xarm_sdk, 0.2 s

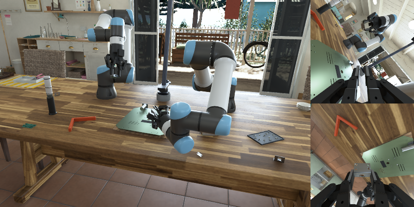R 390 -183 1036, 40 9 -91, -78 56 -29, 37. L 535 85 900, -77 -63 12, -24 46 86, 13. Camera 1522 347 1338, -90 -24 -37, -26 96 1
right.set_servo_cartesian([390.0, -182.6, 1036.3, -162.5, 16.9, -120.3])
right.set_gripper_position(369)
left.set_servo_cartesian([535.3, 84.6, 899.9, 82.0, -29.9, -46.8])
left.set_gripper_position(127)

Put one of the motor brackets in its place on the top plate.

right.set_servo_cartesian([403.8, -143.7, 1012.1, -161.8, 19.0, -121.1])
right.set_gripper_position(261)
left.set_servo_cartesian([532.0, 72.0, 887.1, 78.2, -22.8, -42.6])
